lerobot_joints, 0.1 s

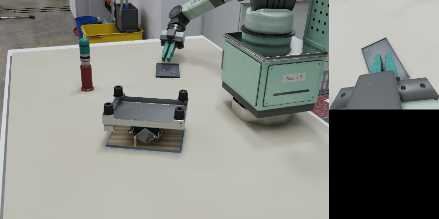R joints 110 92 56 68 -23 79 -121, 181 -459 51, 48 66 -57, 81 -59 0, 12. Camera 674 1009 591, -28 -85 -45, -95 31 2
{"j1.pos": 110.1, "j2.pos": 92.2, "j3.pos": 56.1, "j4.pos": 67.9, "j5.pos": -22.7, "j6.pos": 79.1, "j7.pos": -121.4, "grip.pos": 13}

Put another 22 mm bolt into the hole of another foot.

{"j1.pos": 110.1, "j2.pos": 92.4, "j3.pos": 55.9, "j4.pos": 68.1, "j5.pos": -22.8, "j6.pos": 78.7, "j7.pos": -121.4, "grip.pos": 13}
